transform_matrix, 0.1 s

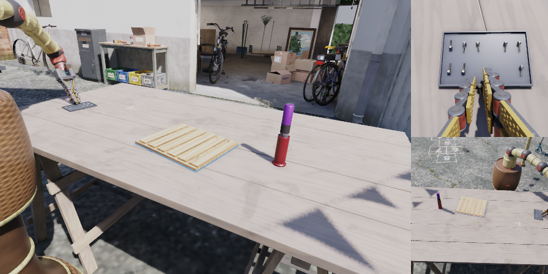R 671 342 28, -10 -51 -86, -98 18 0, 11. Base. Camera -214 -897 437, 82 40 -41, 45 -89 4
matrix: -0.154 -0.983 -0.096 0.671 -0.843 0.182 -0.507 0.342 0.516 0.003 -0.857 0.028; gripper: 0.011
base: 0.000 0.000 0.000

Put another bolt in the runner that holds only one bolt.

matrix: -0.154 -0.983 -0.096 0.672 -0.846 0.182 -0.501 0.342 0.510 0.004 -0.860 0.032; gripper: 0.012
